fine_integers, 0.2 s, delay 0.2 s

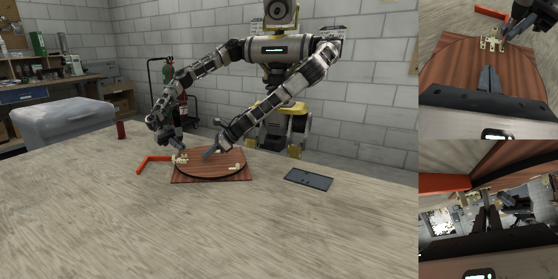R 510 -258 68, 24 91 -34, -96 27 6, 10. L 493 -155 44, 35 -70 -62, -90 -44 -1, 2. Base. Camera 1280 328 481, -80 -47 -37, -49 87 -4
50985,-25835,6812,-11908,16422,9068,1043,49279,-15497,4440,21093,-13146,10209,161,0,0,0

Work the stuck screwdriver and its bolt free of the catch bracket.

51287,-26020,6777,-14017,15370,10193,550,49306,-15505,4413,21088,-13147,10204,0,3,-9,-3
